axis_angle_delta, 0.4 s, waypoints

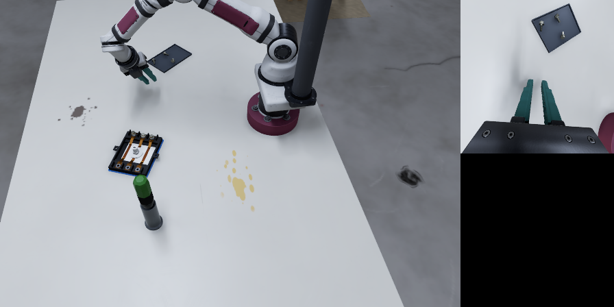R 394 -185 814, -29 -37 -88, -95 -3 33, 17. Camera 275 837 1661, -10 -61 -78, -99 15 1

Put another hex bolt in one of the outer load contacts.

position: -0.6 -13.9 -0.5; rotation: 0.83 -0.56 -0.06 23.7; gripper: 2.1
